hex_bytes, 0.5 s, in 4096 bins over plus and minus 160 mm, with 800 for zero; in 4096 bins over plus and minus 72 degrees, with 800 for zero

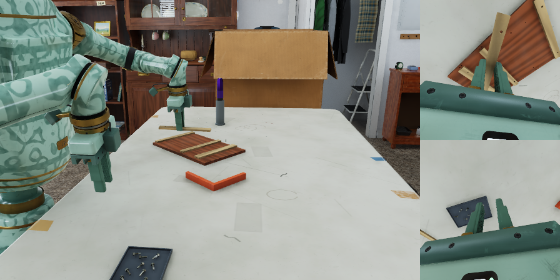R -216 299 682, 2 98 20, 12 -20 97, 24. L -109 351 1281, 3 99 14, 21 -15 97, 17. Base. Camera 458, 0 30 95, 100 1 0

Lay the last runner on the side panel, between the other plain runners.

8236997F28B2802801C8E870ACE8F487D85A48CFFF800800800
